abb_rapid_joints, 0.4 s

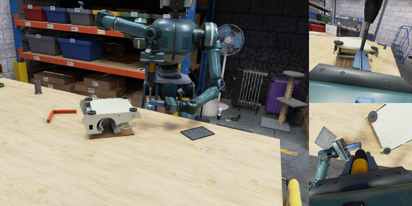R joints 107 34 -105 99 -77 82 63, 463 -130 263, 0 0 -100, -1 -100 0, 35. L joints 29 9 -49 68 -48 47 -105, 464 -121 132, 8 -99 10, -100 -8 0, 1. Torso joints 414. Base. Camera 1680 -133 579, -94 2 -35, 0 100 6
T_ROB_R: MoveAbsJ [107.3,33.9,-105.0,99.3,-76.9,82.5,63.1], vmax, fine, tool0;
T_ROB_R: g_MoveTo 34.7;
T_ROB_L: MoveAbsJ [29.3,9.4,-49.0,68.1,-48.2,47.3,-104.9], vmax, fine, tool0;
T_ROB_L: g_MoveTo 0.6;
Set_torso [413.7];
Set_base [0.0,0.0,0.0];

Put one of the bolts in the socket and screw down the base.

T_ROB_R: MoveAbsJ [107.4,33.9,-105.0,99.3,-76.9,82.5,63.2], vmax, fine, tool0;
T_ROB_R: g_MoveTo 0.1;
T_ROB_L: g_MoveTo 15.5;
